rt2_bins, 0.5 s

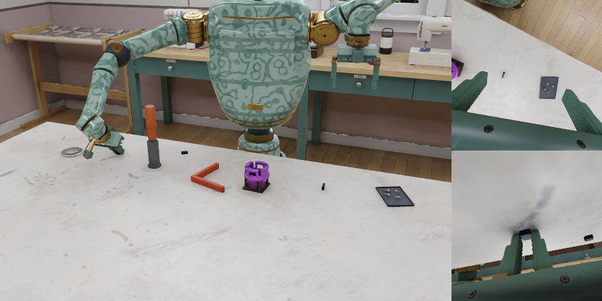R 344 -485 16, -66 14 -74, -21 -98 0, 15. L 392 329 306, 0 0 -100, 0 100 0, 110. Base. Camera 1846 183 705, -90 -16 -40, -17 99 -1

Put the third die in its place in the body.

0 128 139 158 138 121 133 255 128 128 128 128 128 128 0 128 128 128
